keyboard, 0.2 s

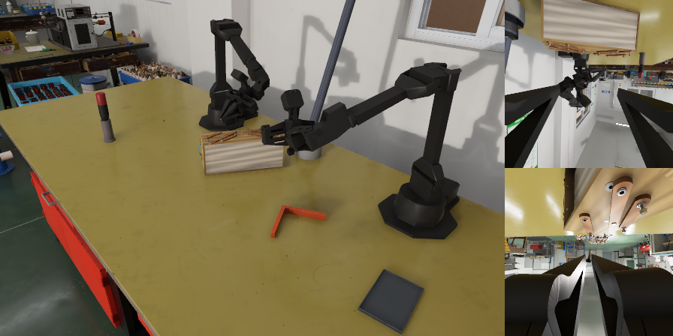R -98 479 1174, -70 44 -56, 64 5 -77, 6. L 65 428 956, -39 28 88, -91 -1 -40, 66. Camera 664, 0 50 86, 100 -1 0

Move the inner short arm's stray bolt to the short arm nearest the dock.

R> a2 f8 w2 k4 q1 x3
